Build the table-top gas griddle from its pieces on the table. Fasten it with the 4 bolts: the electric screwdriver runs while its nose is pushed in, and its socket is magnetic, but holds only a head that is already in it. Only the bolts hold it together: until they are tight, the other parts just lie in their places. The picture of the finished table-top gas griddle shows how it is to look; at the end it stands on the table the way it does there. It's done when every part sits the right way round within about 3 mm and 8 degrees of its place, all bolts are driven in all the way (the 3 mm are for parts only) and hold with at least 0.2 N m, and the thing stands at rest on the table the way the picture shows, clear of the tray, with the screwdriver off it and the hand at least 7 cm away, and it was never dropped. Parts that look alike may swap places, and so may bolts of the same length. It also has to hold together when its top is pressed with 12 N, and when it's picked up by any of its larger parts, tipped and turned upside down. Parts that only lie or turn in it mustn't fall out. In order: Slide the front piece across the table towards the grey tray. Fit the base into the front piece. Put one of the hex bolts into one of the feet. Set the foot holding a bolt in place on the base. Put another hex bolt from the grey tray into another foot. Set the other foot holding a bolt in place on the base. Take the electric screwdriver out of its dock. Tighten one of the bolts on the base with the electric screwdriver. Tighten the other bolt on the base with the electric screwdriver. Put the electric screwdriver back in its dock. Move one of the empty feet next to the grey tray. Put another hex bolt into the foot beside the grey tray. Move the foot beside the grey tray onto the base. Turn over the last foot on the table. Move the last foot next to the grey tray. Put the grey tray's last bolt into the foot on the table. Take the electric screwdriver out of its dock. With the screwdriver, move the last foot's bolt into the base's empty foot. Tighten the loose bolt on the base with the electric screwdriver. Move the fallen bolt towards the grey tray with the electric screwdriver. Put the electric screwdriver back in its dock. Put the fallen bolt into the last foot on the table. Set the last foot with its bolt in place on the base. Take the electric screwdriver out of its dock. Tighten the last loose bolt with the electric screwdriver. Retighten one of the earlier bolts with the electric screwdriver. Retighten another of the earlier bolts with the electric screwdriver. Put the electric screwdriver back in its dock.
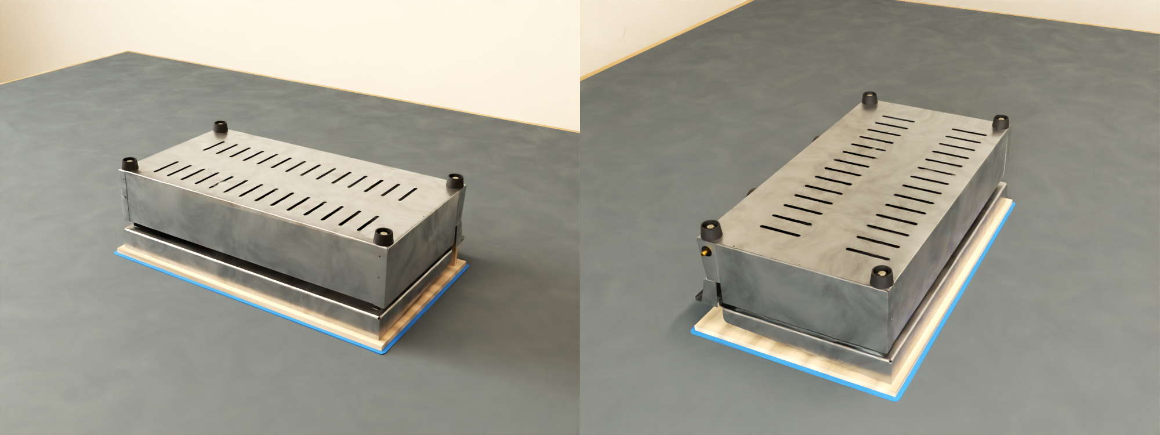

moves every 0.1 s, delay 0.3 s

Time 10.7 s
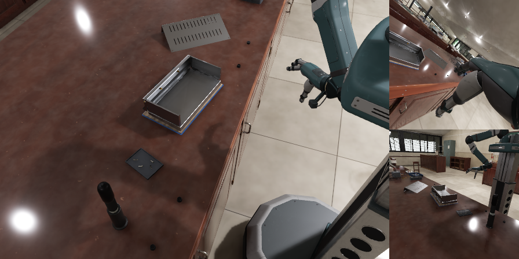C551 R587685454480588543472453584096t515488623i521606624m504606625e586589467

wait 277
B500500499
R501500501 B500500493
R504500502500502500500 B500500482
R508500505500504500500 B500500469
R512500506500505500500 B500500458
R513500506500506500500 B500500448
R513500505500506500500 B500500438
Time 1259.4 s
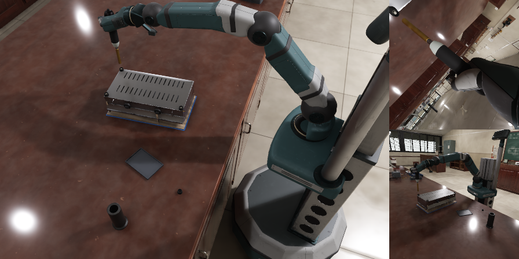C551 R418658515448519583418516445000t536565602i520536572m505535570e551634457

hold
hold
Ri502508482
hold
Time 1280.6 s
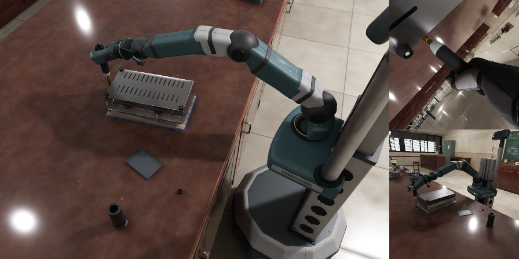C551 R403689508444520580421517440000t536565601i520536572m505535570e537650458

hold
hold
hold
hold
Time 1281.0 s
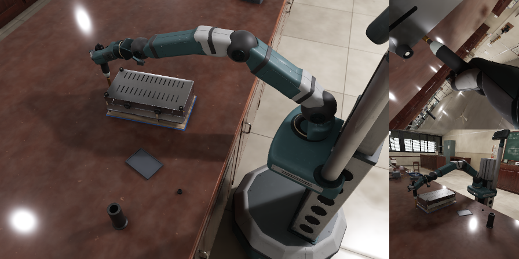C551 R403689508444520580421517440000t536565601i520536572m505535570e537650458

hold
hold
Ri502508482
hold
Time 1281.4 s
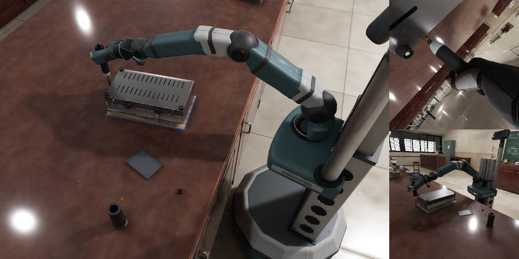C551 R403689508444520580421517440000t536565601i520536572m506535570e537650458

hold
hold
hold
hold
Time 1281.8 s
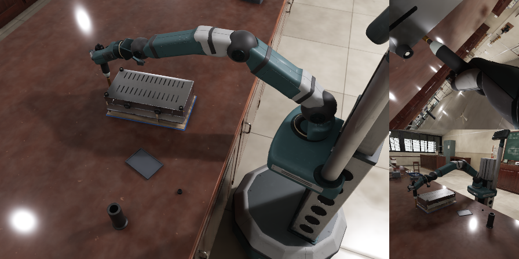C551 R403689508444520580421517440000t536565601i520536572m506535570e537650458

hold
hold
hold
hold
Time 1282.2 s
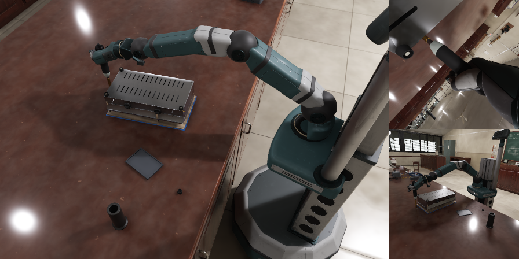C551 R403689508444520580421517440000t536565601i520536572m506535570e537650458

hold
hold
hold
hold
